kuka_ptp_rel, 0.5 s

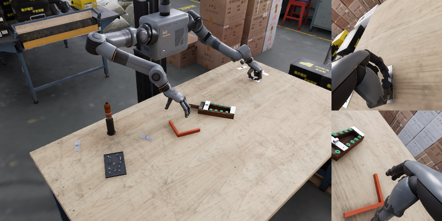R joints 17 101 -34 132 74 -34 21, 496 -288 134, 0 0 -100, 87 50 0, 96, tips 17 -13 122, 29 106 123, 6 107 125, -18 107 121. L joints -22 48 2 116 18 -63 50, 444 485 3, 0 0 -100, -85 -53 0, 0, tips 17 -35 107, 25 -55 108, 6 -44 70, -13 -40 62. Torso joints 601. Base. Camera 1363 -1083 991, -62 51 -59, 64 77 -1

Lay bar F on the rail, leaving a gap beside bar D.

L: PTP_REL {A1 -0.10, A2 0.45, A3 0.75, A4 0.97, A5 0.77, A6 -0.99, A7 -0.13}
L: SET_middle({middle_x 0.0, middle_y -0.1, middle_z -2.8})
L: SET_ring({ring_x -0.1, ring_y -1.0, ring_z -2.2})
